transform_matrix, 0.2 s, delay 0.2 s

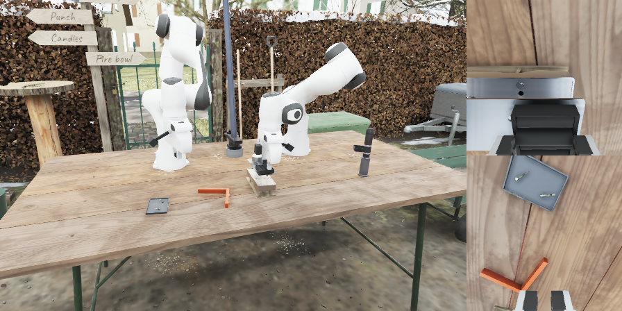R 429 -361 188, 0 0 -100, -97 -26 0, 12. L 481 -8 130, 0 -3 -100, 100 -9 0, 49. Camera 1521 -467 575, -90 27 -34, 29 96 0
right matrix: 0.258 -0.966 -0.002 0.429 -0.966 -0.258 0.001 -0.361 -0.002 0.001 -1.000 0.188; gripper: 0.012
left matrix: 0.093 0.996 0.000 0.481 0.995 -0.093 -0.033 -0.008 -0.033 0.003 -0.999 0.130; gripper: 0.049

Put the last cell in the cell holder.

right matrix: 0.258 -0.966 -0.002 0.429 -0.966 -0.258 0.002 -0.361 -0.002 0.001 -1.000 0.188
left matrix: 0.093 0.996 0.001 0.480 0.995 -0.093 -0.033 -0.008 -0.033 0.005 -0.999 0.126; gripper: 0.046
